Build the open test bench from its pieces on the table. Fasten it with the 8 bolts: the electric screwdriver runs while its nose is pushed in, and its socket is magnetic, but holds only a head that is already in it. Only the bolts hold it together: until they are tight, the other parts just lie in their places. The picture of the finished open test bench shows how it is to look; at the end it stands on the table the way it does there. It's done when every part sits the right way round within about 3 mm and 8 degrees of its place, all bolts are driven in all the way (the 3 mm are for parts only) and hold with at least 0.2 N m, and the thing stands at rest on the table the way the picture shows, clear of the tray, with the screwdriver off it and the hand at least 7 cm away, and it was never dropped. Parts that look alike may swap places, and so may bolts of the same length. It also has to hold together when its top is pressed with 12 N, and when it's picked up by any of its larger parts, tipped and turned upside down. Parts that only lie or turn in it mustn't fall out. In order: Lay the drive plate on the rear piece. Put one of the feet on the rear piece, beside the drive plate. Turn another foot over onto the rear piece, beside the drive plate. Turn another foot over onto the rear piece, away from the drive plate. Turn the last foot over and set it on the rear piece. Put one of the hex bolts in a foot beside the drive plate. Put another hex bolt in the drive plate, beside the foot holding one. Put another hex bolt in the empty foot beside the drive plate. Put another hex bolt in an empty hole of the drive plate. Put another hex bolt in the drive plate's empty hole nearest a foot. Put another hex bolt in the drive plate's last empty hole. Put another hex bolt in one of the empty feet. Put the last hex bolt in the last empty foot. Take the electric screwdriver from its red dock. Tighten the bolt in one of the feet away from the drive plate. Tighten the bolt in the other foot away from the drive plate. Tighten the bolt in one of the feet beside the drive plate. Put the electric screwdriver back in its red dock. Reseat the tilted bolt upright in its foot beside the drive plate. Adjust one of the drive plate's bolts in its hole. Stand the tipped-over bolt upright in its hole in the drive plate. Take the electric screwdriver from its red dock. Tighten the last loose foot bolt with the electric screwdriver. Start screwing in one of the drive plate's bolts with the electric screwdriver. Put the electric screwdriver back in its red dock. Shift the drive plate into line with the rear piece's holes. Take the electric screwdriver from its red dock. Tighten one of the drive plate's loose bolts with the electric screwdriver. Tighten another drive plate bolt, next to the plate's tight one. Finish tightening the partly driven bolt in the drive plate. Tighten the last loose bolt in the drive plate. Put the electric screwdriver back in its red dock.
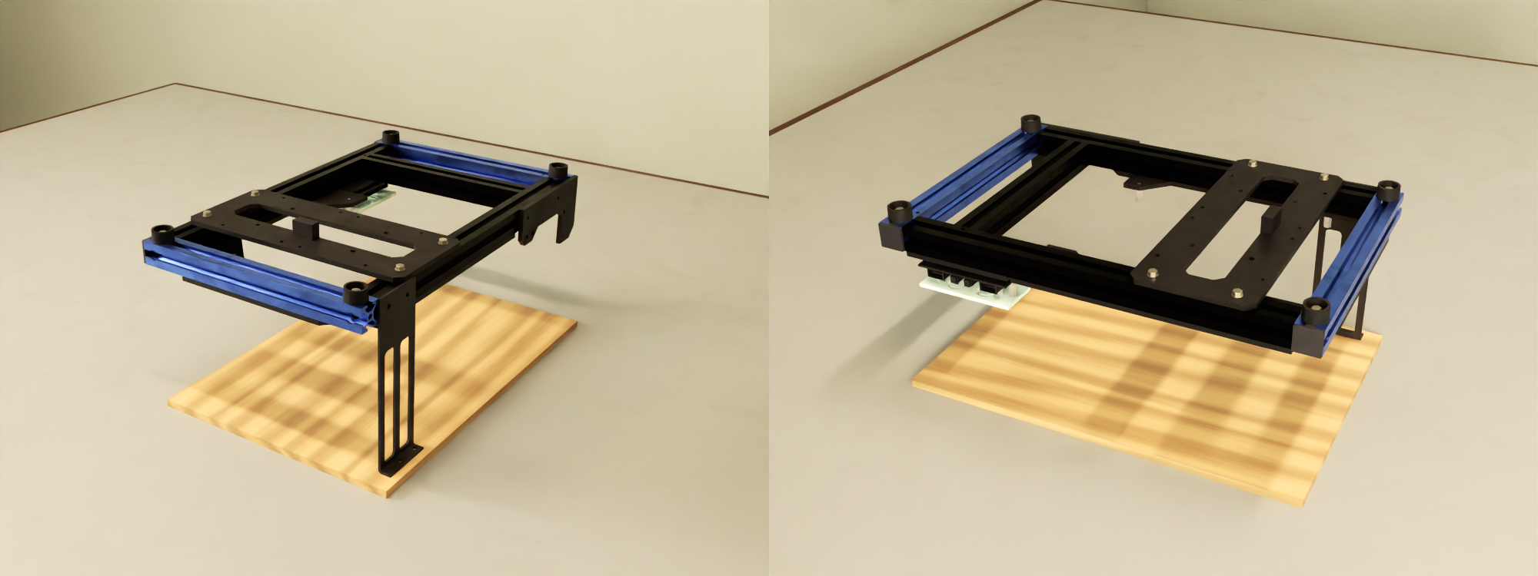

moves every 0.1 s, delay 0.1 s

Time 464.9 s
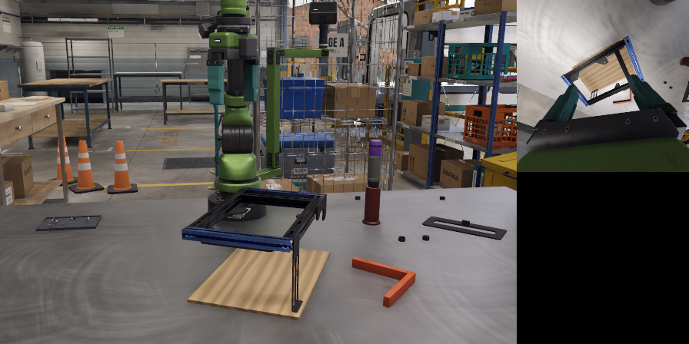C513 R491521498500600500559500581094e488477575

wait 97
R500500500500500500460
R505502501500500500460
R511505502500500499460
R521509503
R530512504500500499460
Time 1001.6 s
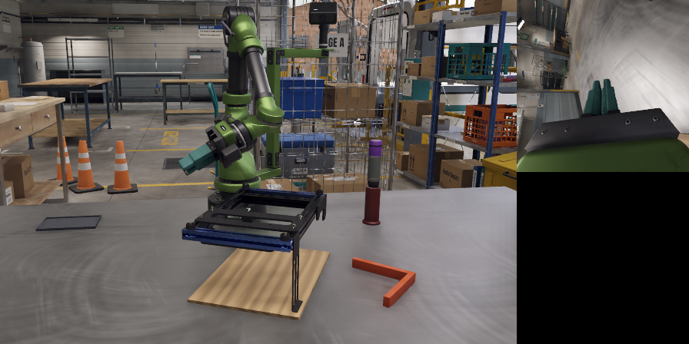C513 R462559515416543468515576563006e491476582

R533495490504487512500
R533495491504487512500
R532495492504487512500
R532496492504487512500
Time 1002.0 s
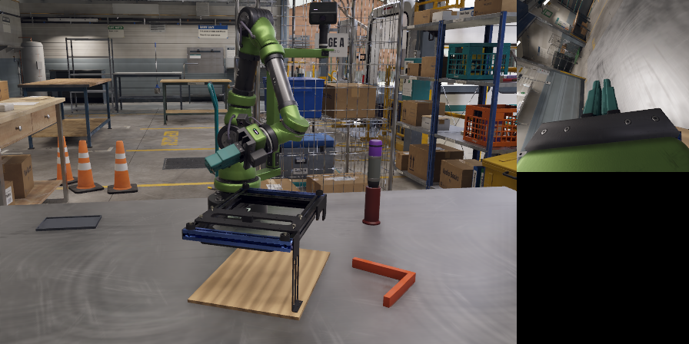C513 R477556511417530453487572568006e501477579

R533497493504487512500e525506502
R533497495504487513500
R533498495503487513500
R533500494503488512500
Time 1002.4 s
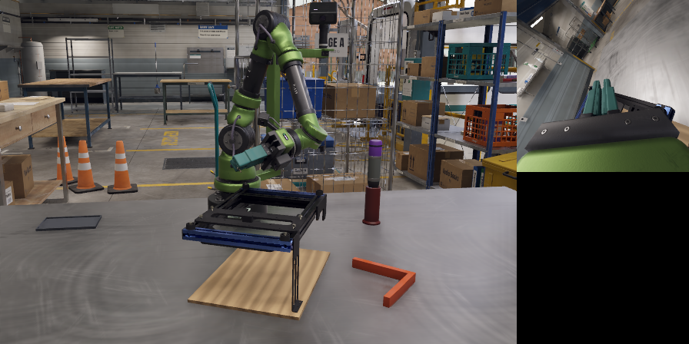C513 R492555508423517438460563567006e512480580

R533500495504488512500
R534500497504487513500
R534500498504487513500
R533501499504488513500
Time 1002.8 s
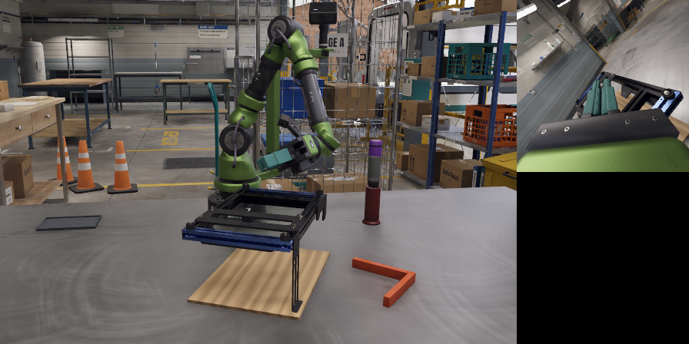C513 R507555506434507425437549560006e521484581

R533501498504487513500
R534502497504487513500
R534503498504488512500
R533504500504488513500
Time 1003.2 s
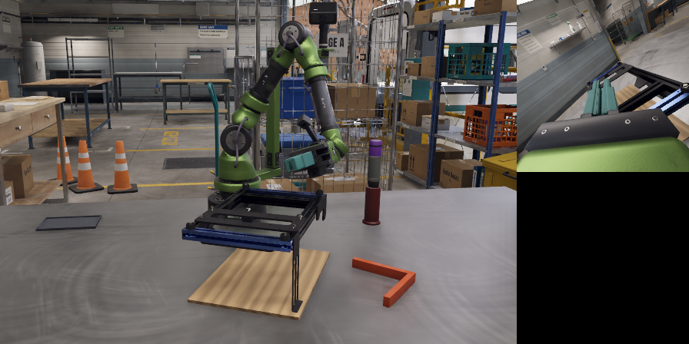C513 R522555506449500414418531548006e528487584

R534505502504487513500
R533506504504488512500
R527507504504490511500
R521508504503491509500
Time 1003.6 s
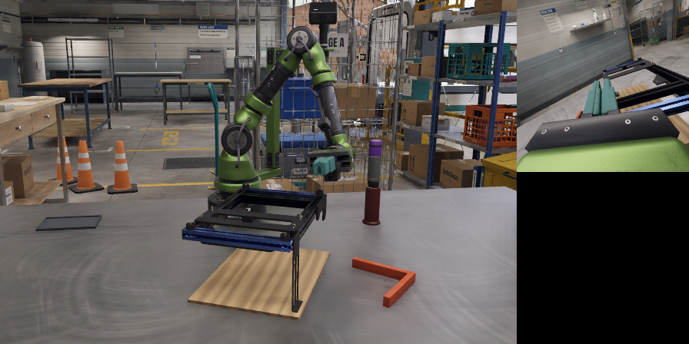C513 R537557507466497406406511533006e532490587

R515510504502494506500
R508511504501497503500
R504509502501498501500
R501506500
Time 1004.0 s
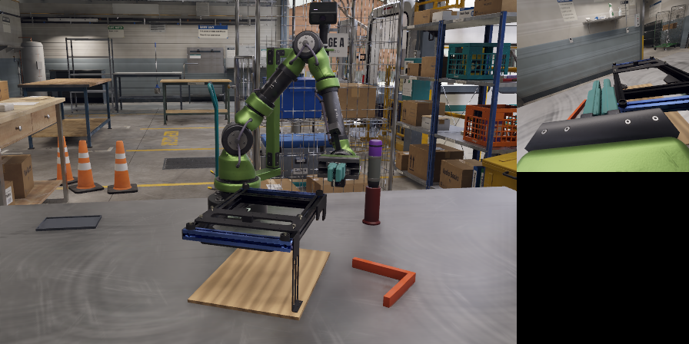C513 R544562509476497403403501524006e536493589

R500503500
hold
hold
hold
hold
